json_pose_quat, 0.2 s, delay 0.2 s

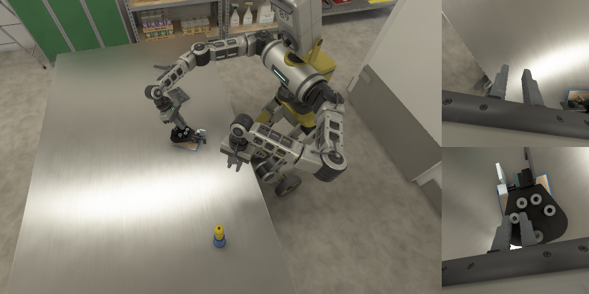R 531 -124 830, -35 36 -86, 72 69 0, 15. L 462 232 932, 15 10 -98, 56 -83 0, 23. Base. Camera 715 603 1743, -26 -49 -83, -88 48 0
{"right": {"position": [0.531, -0.124, 0.830], "rotation": [0.241, -0.377, -0.888, -0.102], "gripper": 0.015}, "left": {"position": [0.462, 0.232, 0.932], "rotation": [0.026, -0.953, -0.290, -0.086], "gripper": 0.023}, "base": [0.000, 0.000, 0.000]}

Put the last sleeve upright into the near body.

{"right": {"position": [0.532, -0.124, 0.829], "gripper": 0.030}, "left": {"position": [0.462, 0.231, 0.932]}}
